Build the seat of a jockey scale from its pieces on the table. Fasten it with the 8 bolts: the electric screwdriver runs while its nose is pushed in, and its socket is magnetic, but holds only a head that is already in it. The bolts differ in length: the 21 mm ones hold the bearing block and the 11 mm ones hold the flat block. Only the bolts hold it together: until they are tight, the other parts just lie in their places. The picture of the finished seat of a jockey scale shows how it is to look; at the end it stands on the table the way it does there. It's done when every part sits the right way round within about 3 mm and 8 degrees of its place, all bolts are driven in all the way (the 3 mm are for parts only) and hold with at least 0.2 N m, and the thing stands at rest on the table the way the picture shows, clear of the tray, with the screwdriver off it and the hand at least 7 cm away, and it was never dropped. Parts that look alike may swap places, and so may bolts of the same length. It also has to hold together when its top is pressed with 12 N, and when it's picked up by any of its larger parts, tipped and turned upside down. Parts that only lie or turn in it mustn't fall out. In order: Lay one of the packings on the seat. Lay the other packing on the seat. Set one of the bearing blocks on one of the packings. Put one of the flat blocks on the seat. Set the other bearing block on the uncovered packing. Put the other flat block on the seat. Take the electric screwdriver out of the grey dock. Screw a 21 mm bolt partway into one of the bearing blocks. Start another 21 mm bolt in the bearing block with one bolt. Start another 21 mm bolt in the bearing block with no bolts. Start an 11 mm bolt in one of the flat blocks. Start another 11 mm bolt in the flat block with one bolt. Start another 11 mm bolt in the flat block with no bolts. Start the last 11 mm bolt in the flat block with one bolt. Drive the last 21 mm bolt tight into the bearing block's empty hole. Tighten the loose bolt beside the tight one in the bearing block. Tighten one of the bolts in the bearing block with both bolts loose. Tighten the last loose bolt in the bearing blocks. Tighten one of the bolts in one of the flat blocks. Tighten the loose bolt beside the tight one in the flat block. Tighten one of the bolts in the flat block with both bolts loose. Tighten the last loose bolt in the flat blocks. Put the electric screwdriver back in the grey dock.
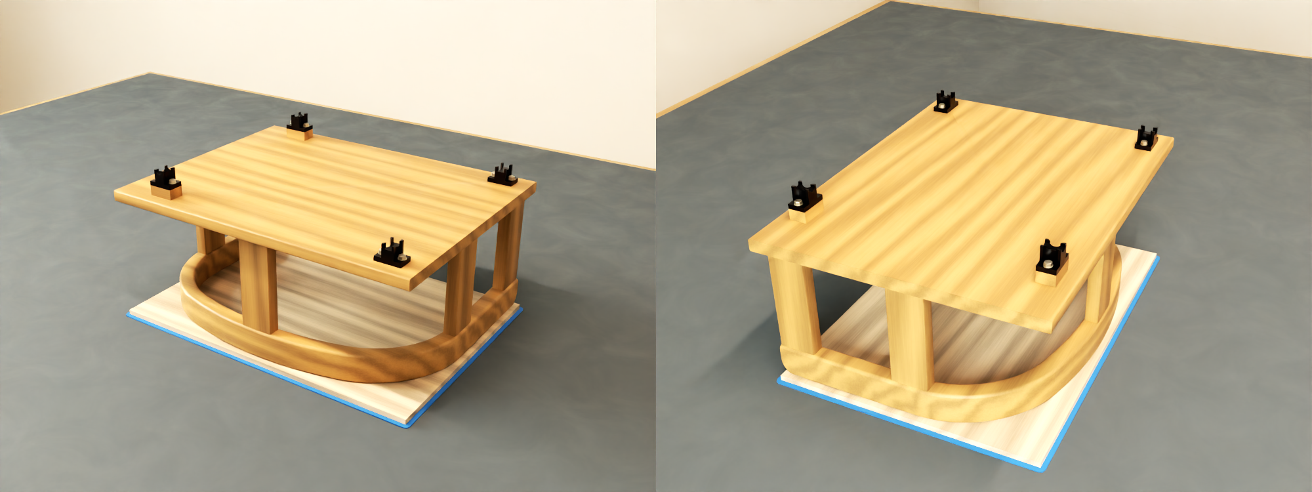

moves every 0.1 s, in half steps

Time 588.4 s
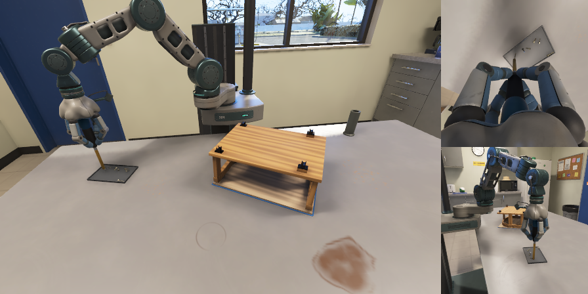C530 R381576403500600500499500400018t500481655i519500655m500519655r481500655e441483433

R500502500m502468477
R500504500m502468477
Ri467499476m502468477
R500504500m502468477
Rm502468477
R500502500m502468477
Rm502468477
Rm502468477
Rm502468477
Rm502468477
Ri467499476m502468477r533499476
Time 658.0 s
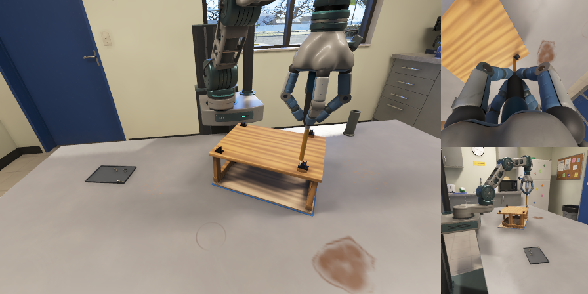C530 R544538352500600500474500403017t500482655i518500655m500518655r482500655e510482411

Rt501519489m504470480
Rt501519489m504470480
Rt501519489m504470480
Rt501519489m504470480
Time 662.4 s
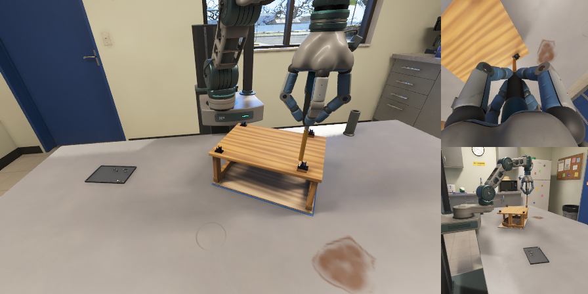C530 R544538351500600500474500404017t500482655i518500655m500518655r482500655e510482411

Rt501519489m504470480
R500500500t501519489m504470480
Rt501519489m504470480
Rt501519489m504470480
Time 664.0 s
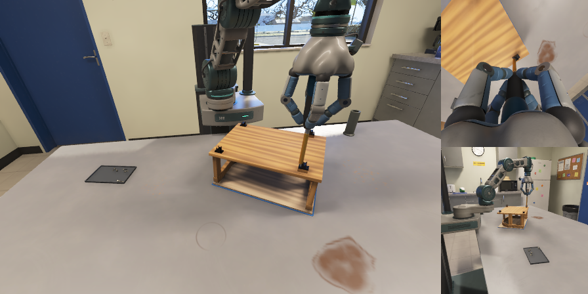C530 R544540351500600500474500404017t500482655i518500655m500518655r482500655e509484409

Rt501519489m504470480
Rt501519489m504470480
Rt501519489m504470480
Rt501519489m504470480
R501502502t501519489m504470480
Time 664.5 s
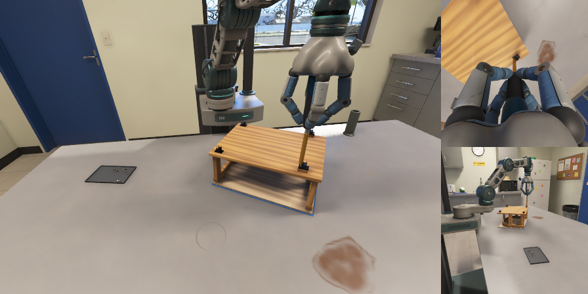C530 R544540351500600500474500404017t500482655i518500655m500518655r482500655e509484409

Rt501519489m504470480
Rt501519489m504470480
Rt501519489m504470480
Rt501519489m504470480
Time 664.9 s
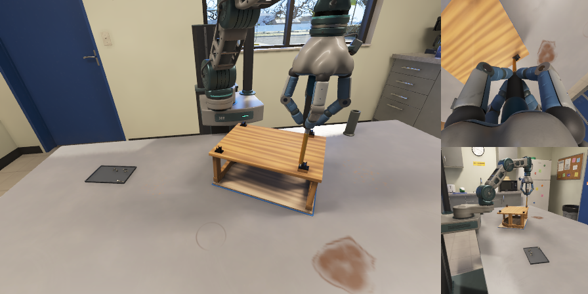C530 R544540351500600500474500404017t500482655i518500655m500518655r482500655e509484409

Rt501519489m504470480
Rt501519489m504470480
Rt501519489m504470480
Rt501519489m504470480
R500500500t501519489m504470480
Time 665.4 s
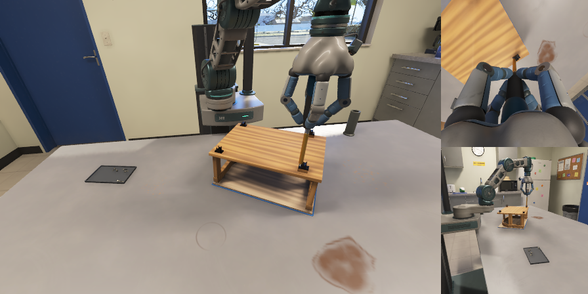C530 R544540351500600500474500404017t500482655i518500655m500518655r482500655e509484409

R501500502t501519489m504470480
Rt501519489m504470480
R499500502t501519489m504470480
Rt501519489m504470480
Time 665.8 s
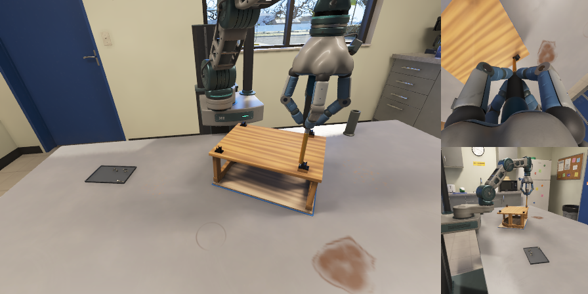C530 R544540352500600500474500404017t500482655i518500655m500518655r482500655e509484409

R496500501t501519489m504470480
R498500499t501519489m504470480
R499500498t501519489m504470480
R503500497t501519489m504470480
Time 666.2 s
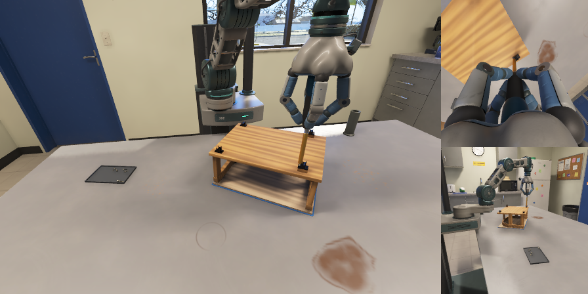C530 R544540352500600500474500403017t500482655i518500655m500518655r482500655e509484409

R504500499t501519489m504470480
R502500501t501519489m504470480
R501500504t501519489m504470480
R499502502t501519489m504470480
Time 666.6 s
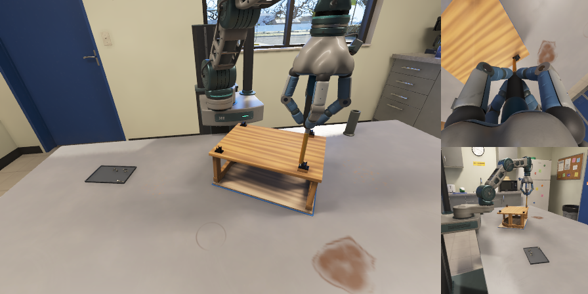C530 R544540352500600500474500404017t500482655i518500655m500518655r482500655e509484409

R497502503t501519489m504470480
R494502502t501519489m504470480
R495502497t501519489m504470480
R496502495t501519489m504470480
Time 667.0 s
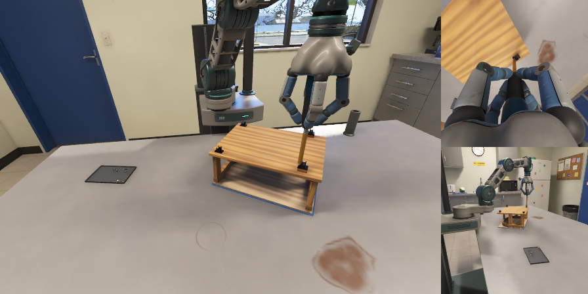C530 R544540352500600500474500404017t500482655i518500655m500518655r482500655e508484409

R503502495t501519489m504470480
R505500496t501519489m504470480
R508500498t501519489m504470480
R504502499t501519489m504470480
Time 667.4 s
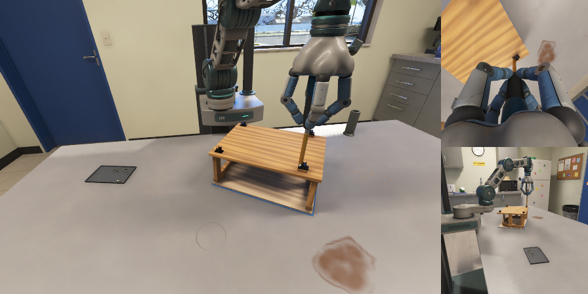C530 R544540351500600500473500404017t500482655i518500655m500518655r482500655e509484409

R501502502t501519489i466500475m504470480
Rt501519489m504470480
R498502501t501519489m504470480
Rt501519489m504470480
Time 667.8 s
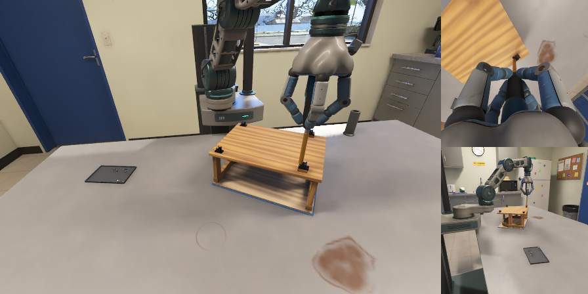C530 R544540351500600500474500404017t500482655i518500655m500518655r482500655e509484409

Rt501519489m504470480
Rt501519489m504470480
Rt501519489m504470480
R500500500t501519489m504470480
R500498500t501519489m504470480e510498499
R500496500t501519489m504470480
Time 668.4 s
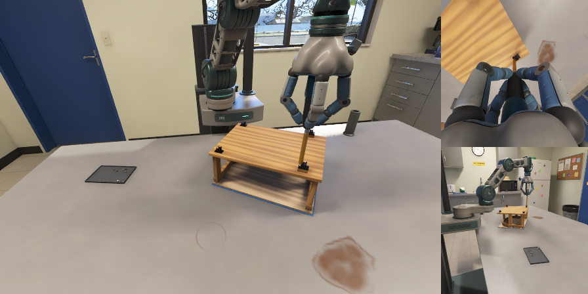C530 R544540351500600500474500404017t500482655i518500655m500518655r482500655e509484409

Rt501519489m504470480
Rt501519489m504470480
Rt501519489m504470480
Rt501519489m504470480
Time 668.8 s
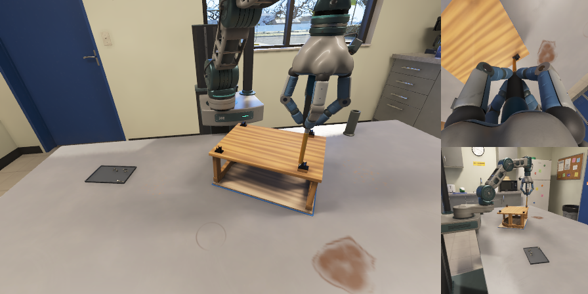C530 R544540351500600500474500404017t500482655i518500655m500518655r482500655e510483409

R499496502t501519489m504470480
Rt501519489m504470480
Rt501519489m504470480
R500500500t501519489m504470480
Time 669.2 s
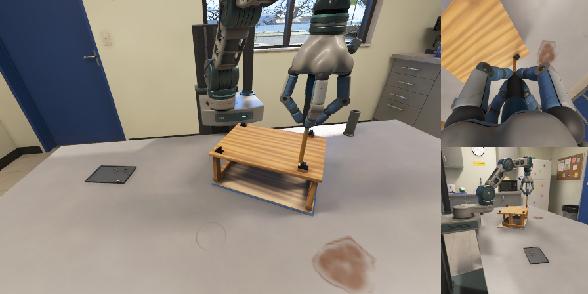C530 R544539352500600500474500404017t500482655i518500655m500518655r482500655e510483410

R499502502t501519489m504470480
R499502502t501519489m504470480
Rt501519489m504470480
Rt501519489m504470480
Rt501519489m504470480
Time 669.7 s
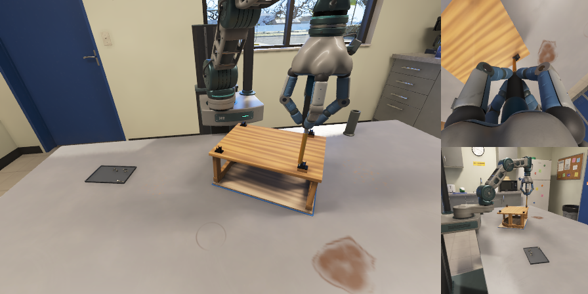C530 R544540352500600500474500404017t500482655i518500655m500518655r482500655e509484409

R498500501t501519489m504470480
Rt501519489m504470480
Rt501519489m504470480
Rt501519489m504470480
Rt501519489m504470480
Rt501519489m504470480
Rt501519489m504470480
R502500499t501519489m504470480
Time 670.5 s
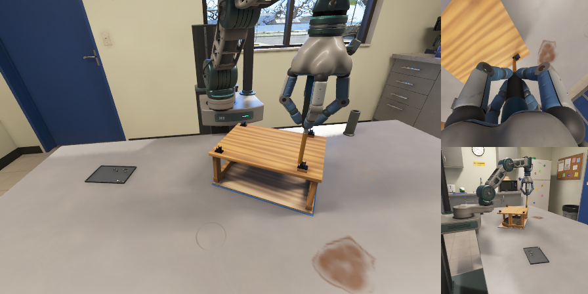C530 R544540352500600500474500404017t500482655i518500655m500518655r482500655e509484409

R502500501t501519489m504470480
Rt501519489m504470480
R499500502t501519489m504470480
R496500501t501519489m504470480
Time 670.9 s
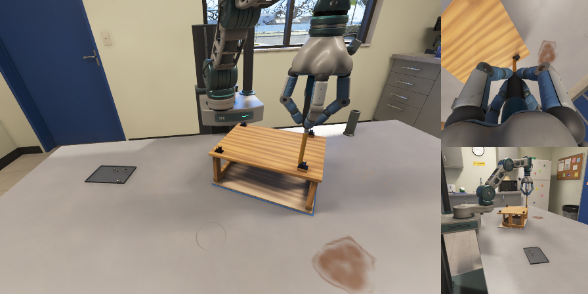C530 R544540352500600500474500404017t500482655i518500655m500518655r482500655e509484409

R496500499t501519489m504470480
R497500497t501519489m504470480
R501500496t501519489m504470480
Rt501519489m504470480
